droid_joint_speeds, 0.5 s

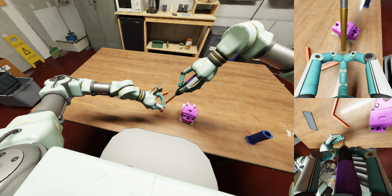R joints 94 39 -78 105 -95 95 -1, 451 -76 244, -12 47 -87, -78 -59 -21, 25, tips 0 -17 145, 20 13 146, -17 11 145. L joints 69 43 -87 126 -134 45 -57, 433 -6 104, 24 -75 -61, -75 -54 37, 0, tips 0 8 132, 7 -4 132, -7 -4 132. Torso joints 299. Base. Camera 101 16 568, 61 14 -78, 22 -98 0

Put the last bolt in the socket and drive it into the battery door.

[-0.03, 0.01, -0.01, 0.05, 0.00, -0.07, -0.80, 0.93, 0.000, 0.000, 0.000, 0.000, 0.000, 0.000, 0.000, 0.000, 0.000, 0.00, 0.00, 0.00, 0.01, 0.00, 0.00, 0.00, 1.00, 0.000, 0.000, 0.000, 0.000, 0.000, 0.000, 0.000, 0.000, 0.000, 0.000, 0.000, 0.000, 0.000]
